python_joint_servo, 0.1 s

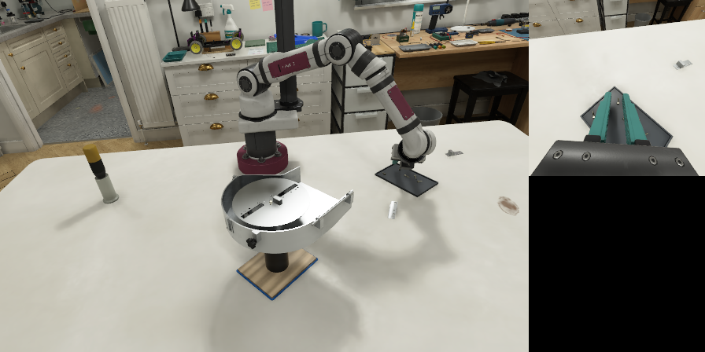R joints -53 63 79 21 84 17, 114 417 37, -72 15 -67, 26 96 -7, 20. Camera 993 50 613, -83 -4 -56, 1 100 -9
arm.servo_j([-0.917, 1.091, 1.381, 0.363, 1.468, 0.302])
arm.gripper.move(0.020)

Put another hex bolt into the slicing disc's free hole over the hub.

arm.servo_j([-0.852, 1.183, 1.334, 0.425, 1.612, 0.123])
arm.gripper.move(0.022)
